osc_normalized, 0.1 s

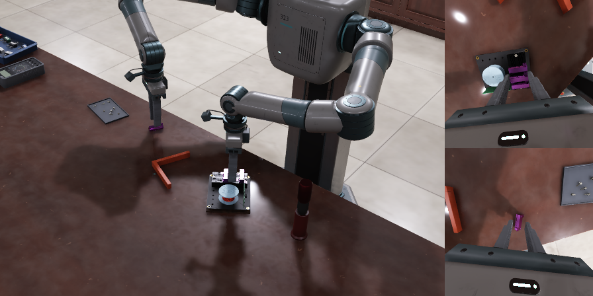R 490 -325 43, 0 0 -100, -48 -88 0, 34. L 558 73 58, 0 0 -100, -80 -61 0, 49. Base. Camera 1709 943 1217, -63 -50 -60, -63 77 2

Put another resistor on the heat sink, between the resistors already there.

[0.000, 0.000, 0.000, 0.000, 0.000, 0.000, 0.47, -0.003, 0.000, -0.009, 0.000, 0.000, 0.000, 0.38, 0.000, 0.000, 0.000]
